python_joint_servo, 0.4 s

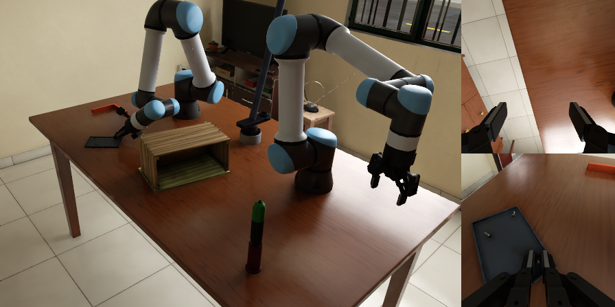R joints 15 27 137 171 140 -100, 480 -360 788, 27 -72 -64, -93 -36 0, 11. L joints -78 -10 112 102 90 -90, 275 794 1021, -1 -1 -100, -21 -98 1, 84. Camera 1223 1163 1638, -60 -63 -49, -74 67 4
right.servo_j([0.257, 0.464, 2.388, 2.986, 2.437, -1.741])
right.gripper.move(0.011)
left.servo_j([-1.362, -0.171, 1.949, 1.776, 1.575, -1.572])
left.gripper.move(0.084)

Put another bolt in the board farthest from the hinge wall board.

right.servo_j([0.260, 0.454, 2.365, 2.899, 2.440, -1.670])
left.servo_j([-1.360, -0.173, 1.952, 1.782, 1.578, -1.570])
